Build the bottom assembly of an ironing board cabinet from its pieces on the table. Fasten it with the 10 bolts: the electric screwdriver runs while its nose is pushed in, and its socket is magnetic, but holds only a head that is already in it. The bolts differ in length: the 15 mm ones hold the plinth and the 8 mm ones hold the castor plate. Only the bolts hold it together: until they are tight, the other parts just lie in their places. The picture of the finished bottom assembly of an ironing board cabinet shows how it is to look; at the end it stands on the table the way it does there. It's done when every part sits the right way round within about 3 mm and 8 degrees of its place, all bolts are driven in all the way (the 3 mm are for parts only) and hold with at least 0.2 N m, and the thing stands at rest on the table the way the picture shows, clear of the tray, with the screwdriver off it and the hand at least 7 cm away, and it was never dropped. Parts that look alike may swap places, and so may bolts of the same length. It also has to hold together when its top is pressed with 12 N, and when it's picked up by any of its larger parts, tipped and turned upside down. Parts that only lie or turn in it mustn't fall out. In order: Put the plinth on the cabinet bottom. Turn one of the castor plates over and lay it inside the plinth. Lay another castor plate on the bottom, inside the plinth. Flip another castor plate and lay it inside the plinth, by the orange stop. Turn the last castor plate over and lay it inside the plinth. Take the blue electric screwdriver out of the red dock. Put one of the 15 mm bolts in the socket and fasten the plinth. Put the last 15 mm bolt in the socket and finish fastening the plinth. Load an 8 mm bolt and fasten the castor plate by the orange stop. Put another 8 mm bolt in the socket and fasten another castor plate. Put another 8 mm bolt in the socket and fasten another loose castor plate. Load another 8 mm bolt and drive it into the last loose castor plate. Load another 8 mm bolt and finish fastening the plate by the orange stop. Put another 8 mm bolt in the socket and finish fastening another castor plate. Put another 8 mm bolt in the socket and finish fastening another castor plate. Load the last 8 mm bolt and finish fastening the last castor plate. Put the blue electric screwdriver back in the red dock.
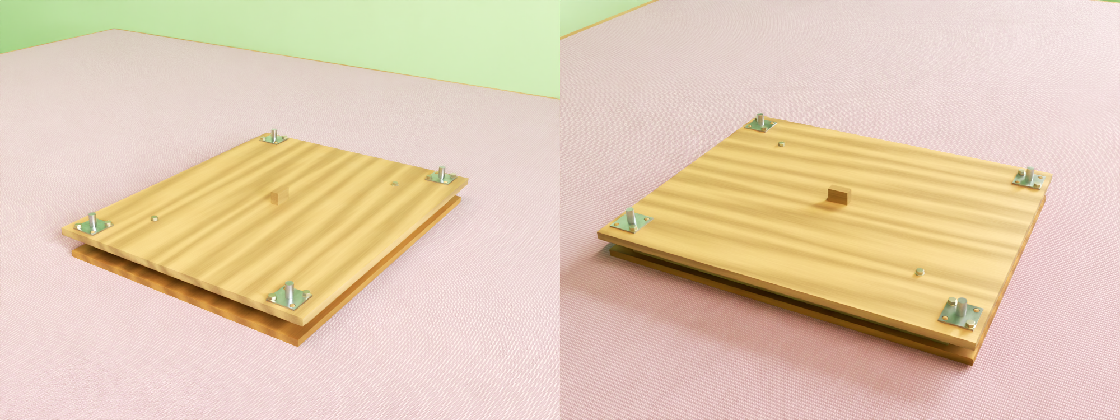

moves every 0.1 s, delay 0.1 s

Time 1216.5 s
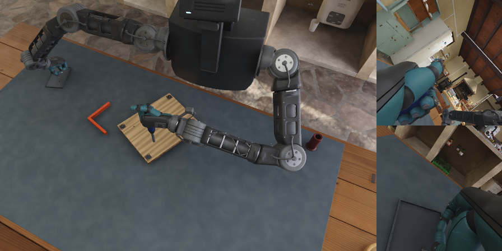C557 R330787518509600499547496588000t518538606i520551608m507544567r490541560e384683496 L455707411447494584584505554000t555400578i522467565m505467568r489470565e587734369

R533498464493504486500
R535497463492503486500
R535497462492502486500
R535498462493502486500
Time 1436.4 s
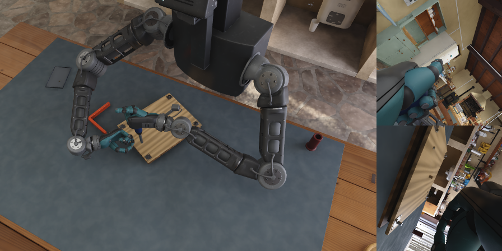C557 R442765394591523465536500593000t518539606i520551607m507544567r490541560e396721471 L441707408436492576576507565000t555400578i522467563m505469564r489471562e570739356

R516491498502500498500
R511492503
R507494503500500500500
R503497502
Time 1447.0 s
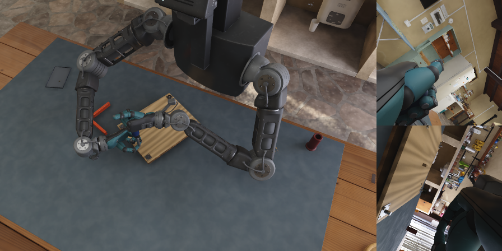C557 R449761394592521466535497594000t518538606i519551608m507544567r490541560e397722470 L435708402418492556556507583000t555400578i522467563m505469564r489471562e566752370

L499500500
hold
L500500499
L501501499r499498496
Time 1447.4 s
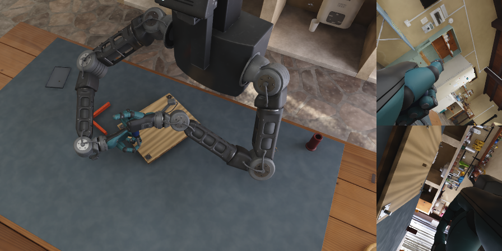C557 R449761394592521466535497594000t518538606i519551608m507544567r490541560e397722470 L435708402418492556556507583000t555400578i522467563m505469564r489471562e566752370

L501501500
hold
Ri501497498 L500500501
L499500501
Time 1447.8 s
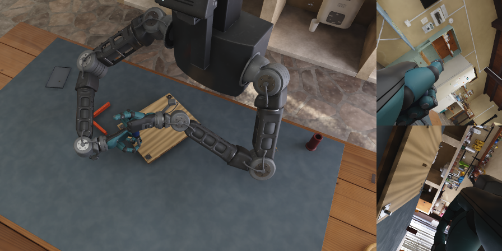C557 R449761394592521466535497594000t518538606i519551608m507544567r490541560e397722470 L435708402418492556556507583000t555400578i522467563m505469564r489471562e566753370

hold
hold
hold
L499500499
hold
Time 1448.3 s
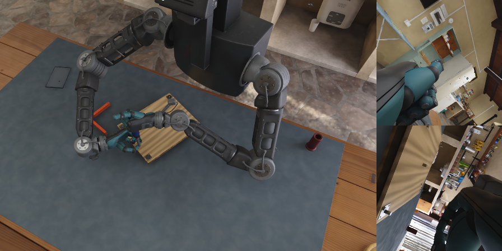C557 R449761394592521466535497594000t518538606i520551608m507544567r490541560e397722470 L435708403418492556556507583000t555400578i522467563m505469564r489471562e566753370

hold
L500499499
L501500499
hold
hold
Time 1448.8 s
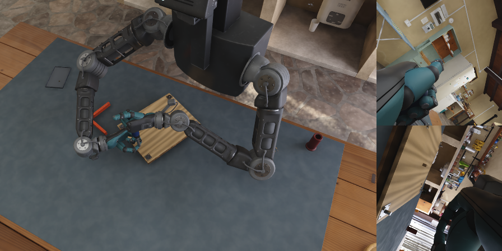C557 R449761394592521466535497594000t518538606i520551608m507544567r490541560e397722470 L435708402418492556556507583000t555400578i522467563m505469564r489471562e566753370

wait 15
L500499501
L500497501
L500495501
L500494500
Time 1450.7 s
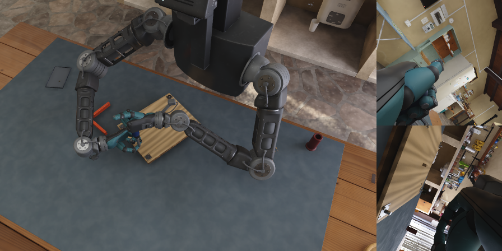C557 R449761394592521466535497594000t518538606i520551608m507544567r490541560e397722470 L435708402418492556556507583000t555400578i522467563m505469564r489471562e566753370

Rt500502499 L500493500m501496494
L500493500
Rt500503499 L503495503
L507497507
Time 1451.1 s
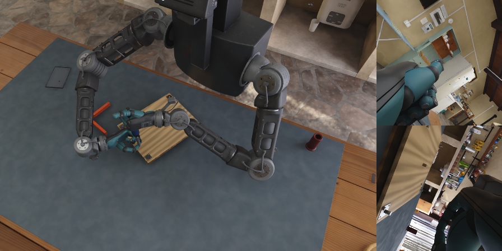C557 R449761394592521466535497594000t518539606i520550608m507544567r490541560e397722470 L435706403418492556556507583000t555400578i522467563m505469563r489471562e565752369

L509499509r500498496
L508499508
L505500505
hold
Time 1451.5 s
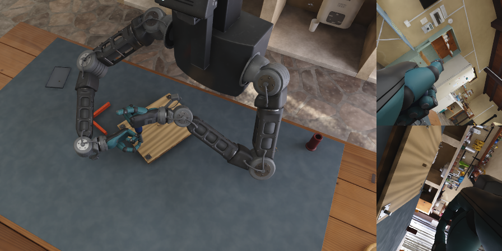C557 R449761394592521466535497594000t518539606i520550608m507544567r490541560e397722470 L438705406418492556556507583000t555400578i522467563m505469563r489471561e566753371

L500500501
hold
hold
hold
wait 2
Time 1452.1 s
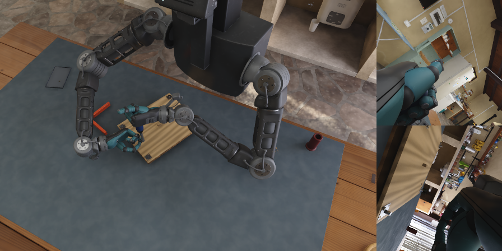C557 R449761394592521466535497594000t518539606i520550608m507544567r490541560e397722470 L439705406418492556556507583000t555400578i522467563m505469563r489471561e567753372

hold
hold
hold
hold
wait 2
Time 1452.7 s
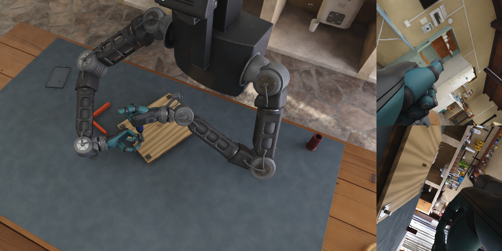C557 R449761394592521466535497594000t518539606i520550608m507544567r490541560e397722470 L439705406418492556556507583000t555400578i522467563m505469563r489471561e567753372

hold
hold
hold
hold
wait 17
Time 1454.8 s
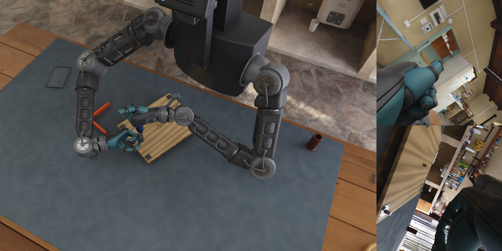C557 R449761394592521466535497594000t518539606i520550608m507544567r490541560e397722470 L439705406418492556556507583000t555400578i522467563m505469563r489471561e567753372

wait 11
B499500502
B498499504
B497499506
B496500508
B495499510
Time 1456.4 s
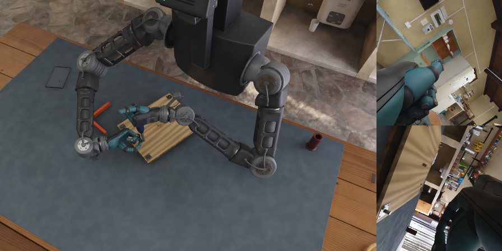C557 R450761394592521467534497594000t518539606i520550608m507544567r490541560e397722469 L440705406417492555555507583000t555400578i522467563m505469563r489471561e568753373

B494499512
B493499513
B492499515
B492499516
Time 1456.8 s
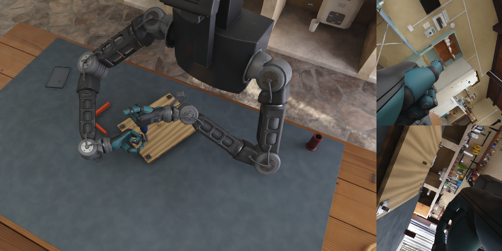C557 R454761393593521470531497595000t518539606i520550608m507544567r490541560e398722467 L443705406415492552552507585000t555400578i522467563m505469563r489471561e572753376

B492499517
B491499517
B491499518
B491499518
